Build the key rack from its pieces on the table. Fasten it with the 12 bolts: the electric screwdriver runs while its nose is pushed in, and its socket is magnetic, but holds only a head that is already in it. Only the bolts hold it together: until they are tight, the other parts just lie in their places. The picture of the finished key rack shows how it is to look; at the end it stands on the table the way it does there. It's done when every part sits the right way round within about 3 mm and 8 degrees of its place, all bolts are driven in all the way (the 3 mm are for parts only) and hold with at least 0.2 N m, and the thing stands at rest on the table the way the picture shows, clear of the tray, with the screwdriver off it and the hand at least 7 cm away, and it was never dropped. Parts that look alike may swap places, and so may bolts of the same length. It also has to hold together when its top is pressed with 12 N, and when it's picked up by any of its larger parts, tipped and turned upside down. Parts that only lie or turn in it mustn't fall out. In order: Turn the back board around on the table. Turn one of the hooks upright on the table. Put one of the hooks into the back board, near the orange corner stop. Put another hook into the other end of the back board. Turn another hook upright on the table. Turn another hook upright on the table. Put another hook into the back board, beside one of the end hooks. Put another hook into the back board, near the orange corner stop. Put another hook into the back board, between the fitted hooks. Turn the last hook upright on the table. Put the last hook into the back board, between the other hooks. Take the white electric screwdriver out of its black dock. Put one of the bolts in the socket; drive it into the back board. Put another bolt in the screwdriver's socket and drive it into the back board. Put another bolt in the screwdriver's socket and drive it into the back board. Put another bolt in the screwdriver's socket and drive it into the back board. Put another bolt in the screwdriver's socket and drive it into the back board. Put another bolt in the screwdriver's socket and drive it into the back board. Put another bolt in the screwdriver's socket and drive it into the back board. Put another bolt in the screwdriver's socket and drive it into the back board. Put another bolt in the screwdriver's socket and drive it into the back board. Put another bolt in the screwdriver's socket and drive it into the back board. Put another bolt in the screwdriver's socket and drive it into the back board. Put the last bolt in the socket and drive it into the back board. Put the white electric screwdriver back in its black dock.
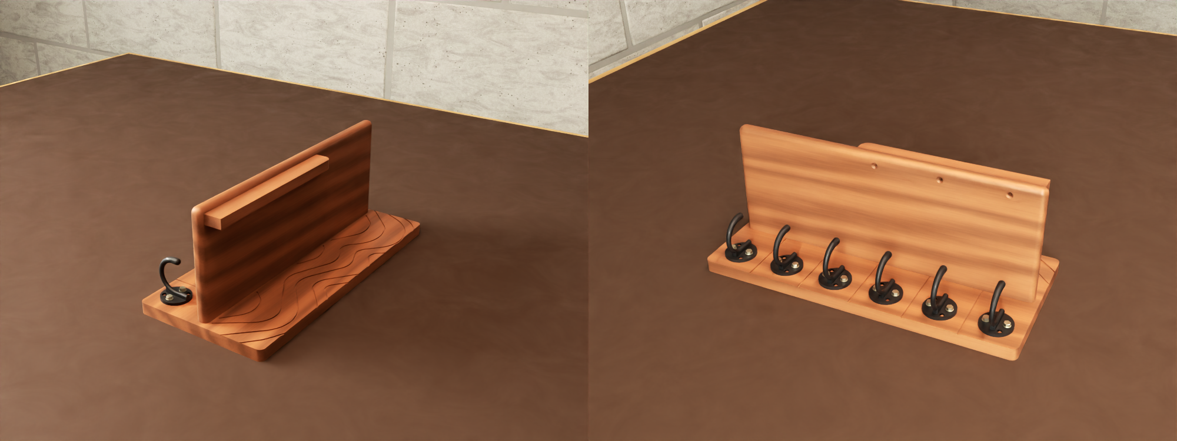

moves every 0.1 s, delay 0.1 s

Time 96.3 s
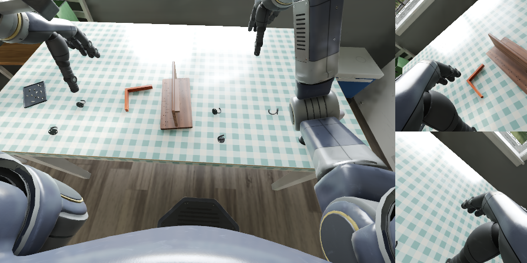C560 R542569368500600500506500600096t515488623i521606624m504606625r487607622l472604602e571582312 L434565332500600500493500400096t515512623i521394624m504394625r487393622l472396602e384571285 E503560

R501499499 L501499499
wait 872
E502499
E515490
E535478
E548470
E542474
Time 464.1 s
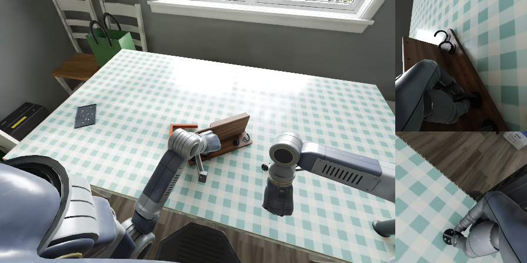C553 R565643286517597520492521403000t515537624i516553626m507544571r490541564l479539557e618571267 L508644336480592532408493462000t515459624i516447625m506456572r490460564l478461558e456633258 E515553

Lm500500502r500500502
Ri500497499
Li500498500
hold
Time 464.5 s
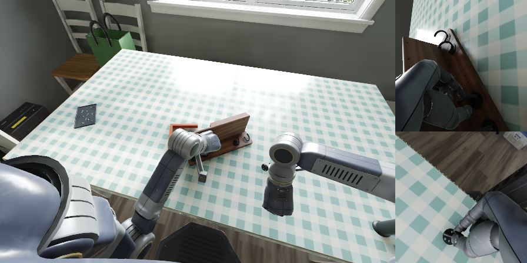C553 R565643286517597520492521403000t515537624i517551626m507544571r490541564l479539557e618571267 L508644336480592532408493462005t515467624i516440625m506456574r490460566l478461559e456633258 E515553

hold
hold
hold
Rt500502500
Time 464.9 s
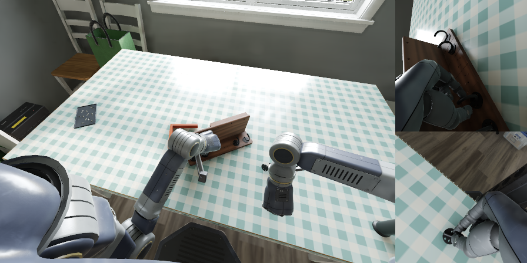C553 R565643286517597520492521403000t515537624i517551625m507544571r490541564l479539557e618571267 L508644336480592532408493462005t515468625i516439625m506456574r490460566l478461559e456633258 E515553

hold
hold
hold
hold
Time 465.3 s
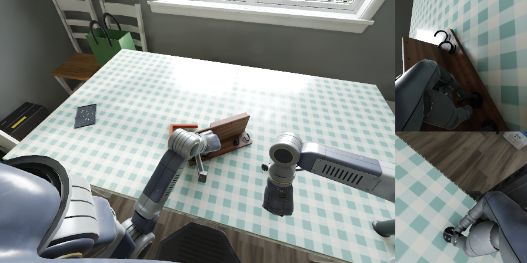C553 R565643286517597520492521403000t515537624i517551625m507544571r490541564l479539557e618571267 L508644336480592532408493462005t515468625i516439625m506456574r490460566l478461559e456633258 E515553

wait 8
Ri500499500
hold
Ri500498499
Rt501503499i501497499
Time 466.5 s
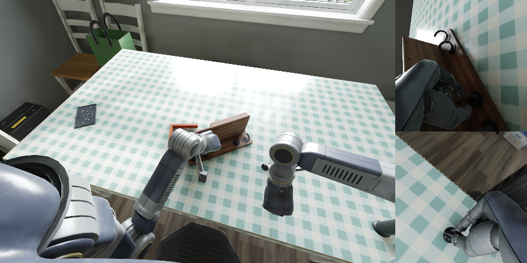C553 R565643286517597520492521403000t515538624i517552626m507544571r490541564l479539557e618571267 L508644336480592532408493462005t515468625i516439625m506456574r490460566l478461559e456633258 E515553

hold
hold
hold
hold
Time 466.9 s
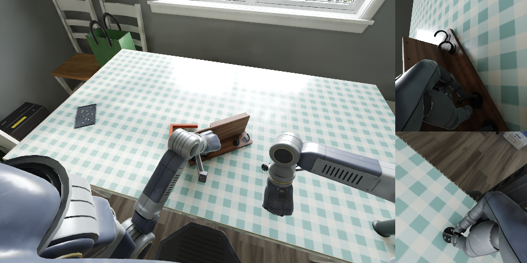C553 R565643286517597520492521403000t515537625i517549625m507544571r490541564l479539557e618571267 L508644336480592532408493462005t515468625i516439625m506456574r490460566l478461559e456633258 E515553

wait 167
R500498499 L500499500
R499492500500502500500 L499493500
R497485502500506500500 L498485499
R494481507500516500500 L497478494499499499500
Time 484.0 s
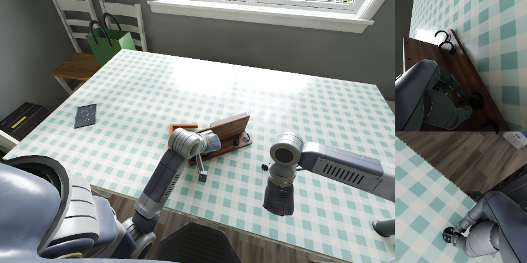C553 R565641286517597520491521403000t515537625i517549625m507544571r490541564l479539557e618571266 L508643336480592532408493462005t515468625i516439625m506456574r490460566l478461559e456633259 E515553

R492480511500526500500e501496499 L493475491498498499500
R491483514500531500500 L481473492496495498500
R491488516500532500500 L469473495494492496500
R491491516501533501500e502503496 L460479501493491495500
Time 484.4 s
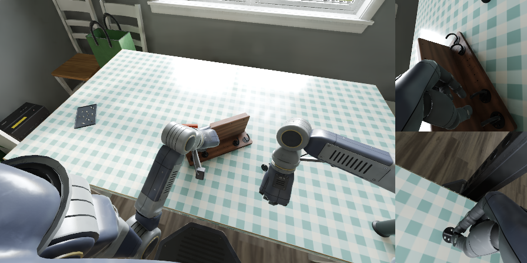C553 R562634290523597513459521411000t515537625i517549625m507544571r490541564l479539557e619570266 L504633333480594529409494458005t515468625i516439625m506456574r490460566l478461559e460633261 E515553

R490492516501533501500 L456484506493491494500
R490493516501533500500 L454486511493492494500
R491493515501531500500e502501495 L456487513494492495500
R493495511500523501500 L466491511495494497500
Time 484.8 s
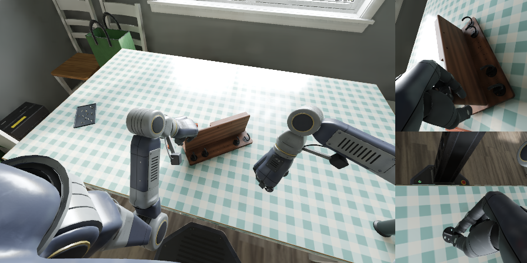C553 R558629297526597501421522442000t515537625i517549625m507544571r490541564l479539557e620571264 L486624335486598517415497448005t515468625i516439625m506456574r490460566l478461559e466631268 E515553

R495497507500516501500t500504500i500499500 L477494507497496498500
R496498505501513500500 L482496506498497499500
R497498505501512500500 L482495506498497499500
R497498505501512500500 L482495506499497498500e485499514
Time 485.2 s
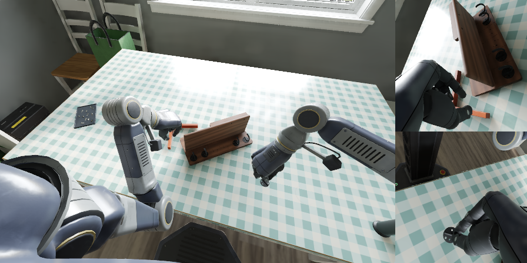C553 R556628301525597494409521465000t515538625i518548625m507544571r490541564l479539557e620572262 L476622339489599511418498442006t515468625i516439625m506456574r490460566l478461559e469629276 E515553

R496498506501513500500 L482496506499497498500e466503512
R495497507500514500500e501497499 L480497506498497498500e461502510
R496497507500515500500 L479497506498497498500e466499509
R496498507501515500500 L479496506498497497500e470498508
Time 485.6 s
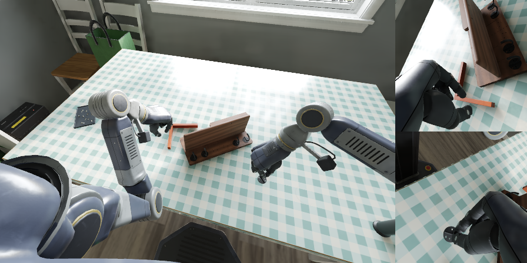C553 R555627304523597490403521487000t515539625i517549625m507544571r490541564l479539557e621572261 L467620342491599508421498439006t515468625i516439625m506456574r490460566l478461559e459629281 E515553

R495498509501519500500 L474495509498497497500e469495511
R494496512501526500500 L464493514497496497500e465492515
R493496515501531500500 L458492518497495496500e464489517
R492496515501533500500 L456491520498495496500e467486517
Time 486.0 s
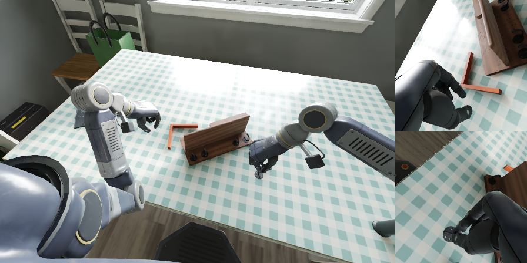C553 R553627307520597485403522511000t515539625i517549625m507544571r490541564l479539557e622571260 L458619345494600504424499436006t515468625i516439625m506456574r490460566l478461559e444627286 E515553

R493496514501533500500 L457490521498496497500
R493496514501533500500 L460491519e474484516
R492498514501533500500 L467492515500498499500e473486509
R491500514501533500500 L476493510e477489504
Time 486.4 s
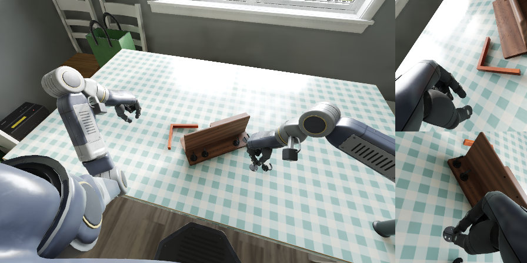C553 R549625315510597477424522561000t515539625i517549625m507544571r490541564l479539557e622569259 L438615355500600500428500431006t515468625i516439625m506456574r490460566l478461559e432621294 E515553

R492500514501534500500 L486496505
R492499515500534500500 L495498501
R492498515500533500500
R492499515501533500500e488496522
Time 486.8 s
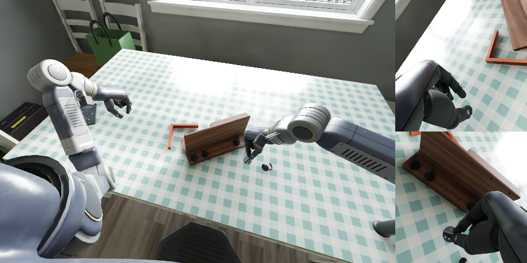C553 R545625321499597476463522590000t515539625i517549625m507544571r490541564l479539557e621567264 L431613359500600500429500430006t515468625i516439625m506456574r490460566l478461559e426618295 E515553

R492500513501534499500
R491500513500534499500
R491500513500533500500
R492501512501533500500e477502527
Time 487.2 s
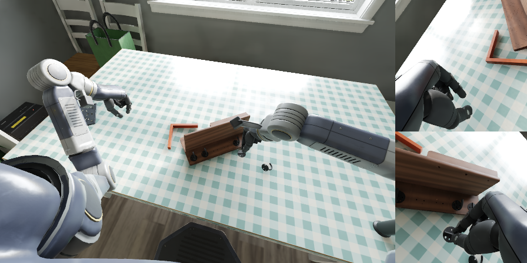C553 R542625328488597480511522597000t515539625i517549625m507544571r490541564l479539557e614566275 L431613359500600500429500430006t515468625i516439625m506456574r490460566l478461559e425618295 E515553

R493503513500534499500 Le497499499
R493503514500534499500
R492504514500533499500
R492506513500533499500
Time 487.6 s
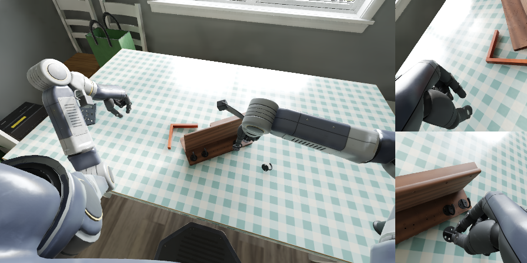C553 R538626334482597487552521583000t515539625i517549625m507544571r490541564l479539557e604568286 L431613359500600500429500430006t515468625i516439625m506456574r490460566l478461559e425618294 E515553

R492507513500533500500e468507521
R492509513500533500500
R493514511500528499500
R494520506500520499500
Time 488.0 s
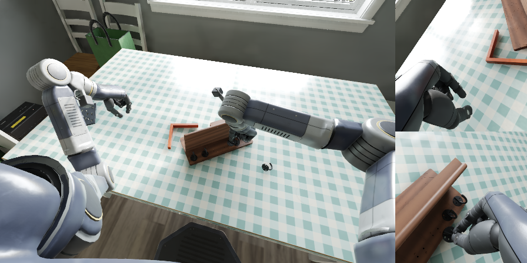C553 R535629341478598497586520547000t515539625i517549625m507544571r490541564l479539557e590571295 L431612358500600500429500430006t515468625i516439625m506456574r490460566l478461559e425618295 E515553

R497522502500512500500
R500519500
R501513500500501500500e498503499
hold
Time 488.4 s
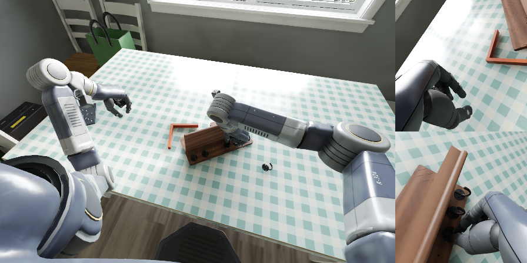C553 R533637344479598502595520523000t515539625i517549625m507544571r490541564l479539557e584577297 L431612358500600500429500430006t515468625i516439625m506456574r490460566l478461559e425618294 E515553

hold
hold
R501499499
hold
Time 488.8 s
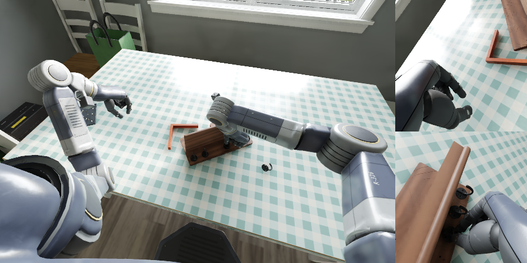C553 R533640344479598502595520523000t515539625i517549625m507544571r490541564l479539557e583578297 L431613358500600500429500430006t515468625i516439625m506456574r490460566l478461559e425618294 E515553

hold
hold
hold
hold
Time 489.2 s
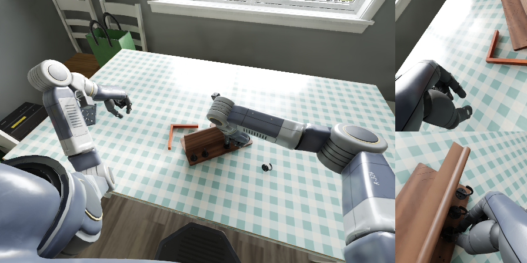C553 R533640344479598502595520523000t515539625i517549625m507544571r490541564l479539557e583578297 L431613358500600500429500430006t515468625i516439625m506456574r490460566l478461559e425618294 E515553

hold
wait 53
R500500499500502500500
R499502500500504500500
R499503500
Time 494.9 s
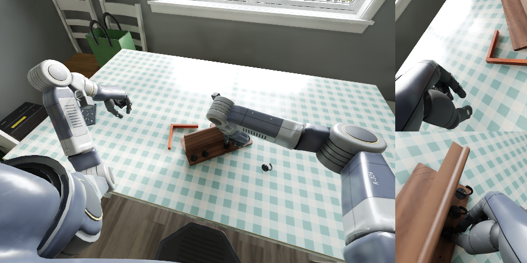C553 R533641344479598502596520521000t515539625i517549625m507544571r490541564l479539557e583578297 L431613358500600500429500430006t515468625i516439625m506456574r490460566l478461559e425618294 E515553

R500502499
R501501499
R501501499
R500501499
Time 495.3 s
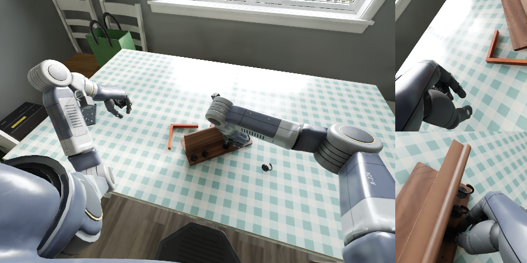C553 R532642344479598503596520519000t515539625i517549625m507544571r490541564l479539557e582579297 L431613358500600500429500430006t515468625i516439625m506456574r490460566l478461559e425618294 E515553

R500501499
R501501499
hold
R501500499
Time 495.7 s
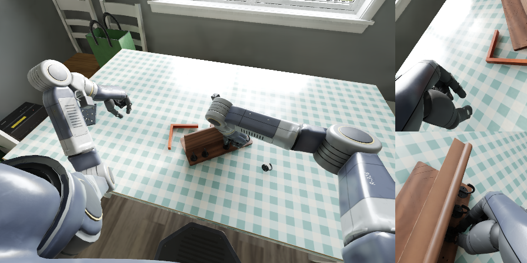C553 R532642344480598503596520519000t515539625i517549625m507544571r490541564l479539557e582579297 L431613358500600500429500430006t515468625i516439625m506456574r490460566l478461559e425618294 E515553

hold
hold
hold
hold
hold
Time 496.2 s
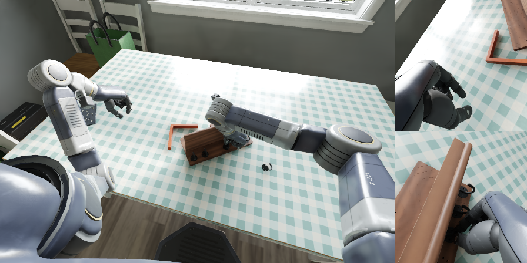C553 R532642345480598503596520519000t515539625i517549625m507544571r490541564l479539557e582579297 L431613358500600500429500430006t515468625i516439625m506456574r490460566l478461559e425618294 E515553

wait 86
R500500499
Rt500501500i500499500
Rt500499500i500501500
Rt500498500i500502500
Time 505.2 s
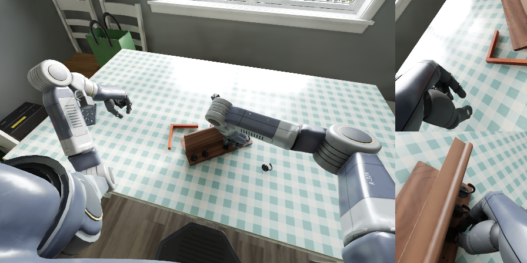C553 R532643345480598503596520519000t515539625i517550625m507544571r490541564l479539557e582579297 L431613358500600500429500430006t515468625i516439625m506456574r490460566l478461559e425618294 E515553

Rt500497500i499505501
Rt500496500i499507501
Rt500494499i498513500m500500501r500500501l500500501
Rt500497499i498511500m500500502r500499502l500500502
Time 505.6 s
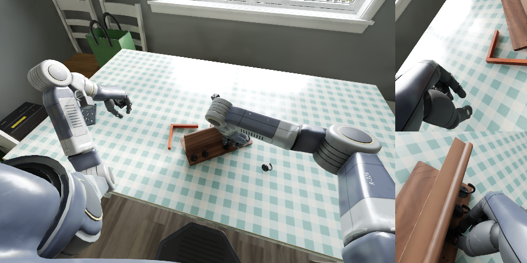C553 R532643345480598503596520519000t515536625i517549625m507544571r490541564l479539557e582579297 L431613358500600500429500430006t515468625i516439625m506456574r490460566l478461559e425618294 E515553

hold
Rm500500502
hold
hold
hold
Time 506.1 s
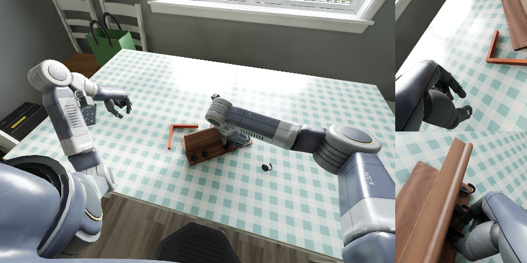C553 R532643345479598503596520519004t515533624i516560625m507544574r490540565l479539559e582579297 L431613358500600500429500430006t515468625i516439625m506456574r490460566l478461559e425618294 E515553

R500493499t500501500
R500486498
R507478494500499500500
R515472489500497500500t500497500i499503500e519486496
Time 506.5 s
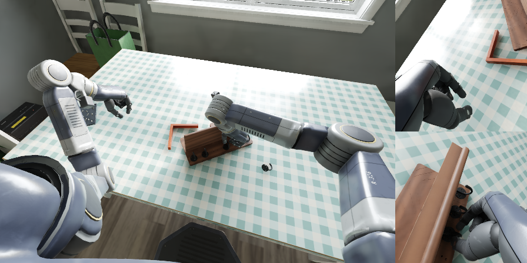C553 R532639344480598502596520520004t515533624i516560625m507544574r490540565l479539559e582578297 L431613358500600500429500430006t515468625i516439625m506456574r490460566l478461559e425618294 E515553

R526475483499494499500
R536482479498491498500e537483482
R542491476498490498500e541478477
R543499474498489498500
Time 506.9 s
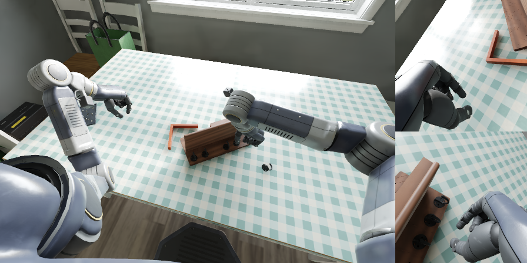C553 R545630337481598499594518529008t514531624i515563625m507544574r490540565l479539559e594572292 L431613358500600500429500430006t515468625i516439625m506456574r490460566l478461559e425618294 E515553

R541506473498489498500e538492468
R540509475499490498500
R536517477499491498500
R529526478499492498500
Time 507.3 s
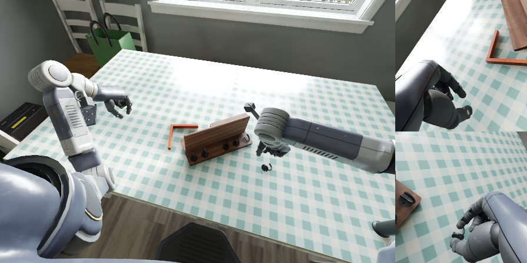C553 R563633326485599494589516543008t515531624i515563625m507544574r490540565l479539559e611567279 L431614359500600500429500430006t515468625i516439625m506456574r490460566l478461559e425618294 E515553

R519527484499495498500
R508525492500498499500
R502520497
R499516499500500500500
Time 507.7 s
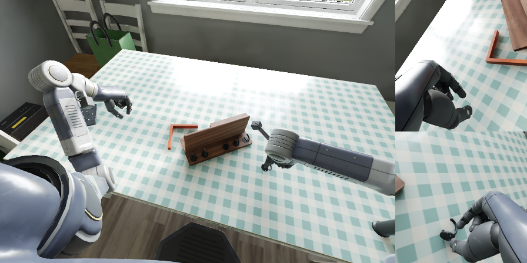C553 R569645320487599492586515549008t515531624i515563625m507544574r490540565l479539559e617572269 L431613359500600500429500430006t515468625i516439625m506456574r490460566l478461559e425618294 E515553

R499510499
hold
hold
hold
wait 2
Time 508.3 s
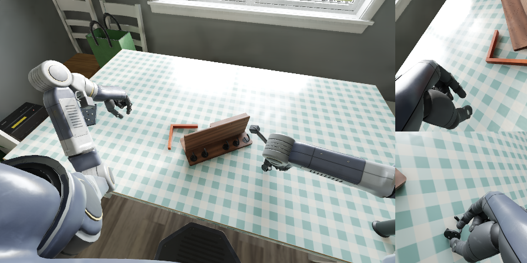C553 R569648320487599492586515549008t515531624i515563625m507544574r490540565l479539559e616575269 L431614359500600500429500430006t515468625i516439625m506456574r490460566l478461559e425618294 E515553

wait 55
Rt500504500i500497500
R499500500
Rt500504500i500496500
Rt500504500i500496500
Ri500496500
Rt500503500i500496500
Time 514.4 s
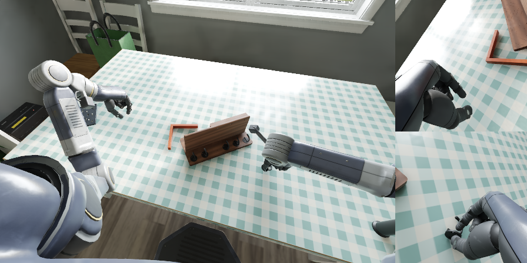C553 R569648320487599492586515549001t515535624i516558625m507544574r490540565l479539559e616575269 L431614359500600500429500430006t515468625i516439625m506456574r490460566l478461559e425618294 E515553

Rt500503500i500496500
Rt500504500i500496500
Rt500504500i500496500
Rt500502499i500497499
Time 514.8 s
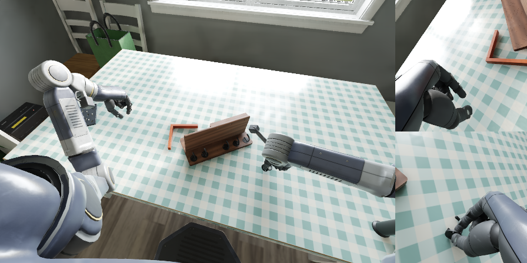C553 R569648320487599492586515549000t515538624i516555626m507544574r490540565l479539559e616575269 L431614359500600500429500430006t515468625i516439625m506456574r490460566l478461559e425618294 E515553

Rt501504498i501494497m500499497r500501498l500500498
Rr500500497
Rt501507498i501494498m500500497r500500497l500500497
Ri500497500m500500497r500500497
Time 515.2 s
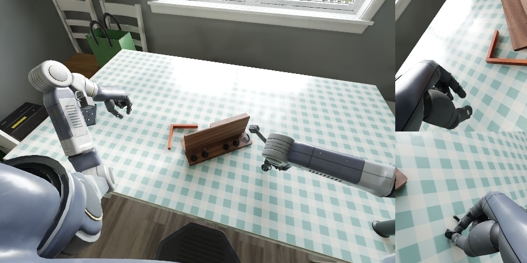C553 R569648320487599492586515549000t515540624i517551624m507543572r490541564l479539558e616575269 L431614359500600500429500430006t515468625i516439625m506456574r490460566l478461559e425618294 E515553

Rm500500497r500500497l501501498
Ri501495498m500500497r500501498l500501498
Rt500503499m500500497r500501498
Rm500501498l500501499
